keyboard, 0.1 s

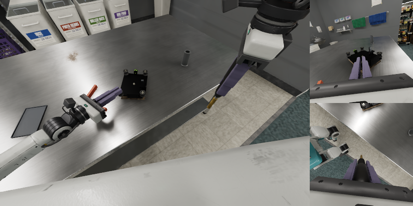R 211 263 238, 0 100 0, 48 0 88, 34. L -174 414 350, 58 18 79, 81 1 -59, 8. Camera 482, 0 83 56, 100 0 0

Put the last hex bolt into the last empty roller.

R> x10 L> z15
